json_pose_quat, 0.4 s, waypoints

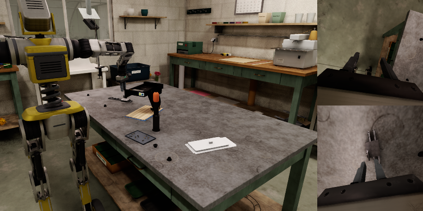R 345 -607 855, 5 -7 -100, -47 88 -9, 24. L 480 -18 1037, 26 0 -97, 0 -100 0, 62. Base. Camera -1305 225 1336, 77 -55 -32, -58 -81 0
{"right": {"position": [0.345, -0.607, 0.855], "rotation": [0.014, -0.242, 0.969, -0.041], "gripper": 0.024}, "left": {"position": [0.480, -0.018, 1.037], "rotation": [0.000, -0.991, -0.001, -0.132], "gripper": 0.062}, "base": [0.000, 0.000, 0.000]}

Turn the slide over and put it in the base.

{"right": {"position": [0.348, -0.617, 0.796], "rotation": [0.011, -0.242, 0.969, -0.045], "gripper": 0.025}}
